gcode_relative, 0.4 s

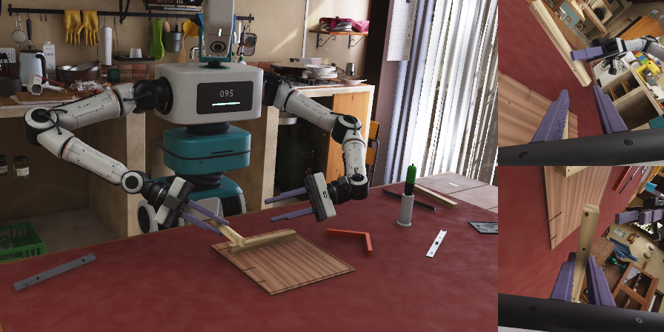R 460 -192 132, 66 65 -37, -3 52 85, 18. L 462 -32 153, -33 -91 -23, -58 0 81, 42. Base. Camera 1561 -882 702, -78 55 -29, 56 83 5

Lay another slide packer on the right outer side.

T1 G91 G1 X-22.5 Y26.3 Z7.6 A4.6 B-4.9 C1.8 S0.0
T2 G91 G1 X-8.4 Y-4.0 Z7.8 A-5.3 B5.1 C0.2 S41.6
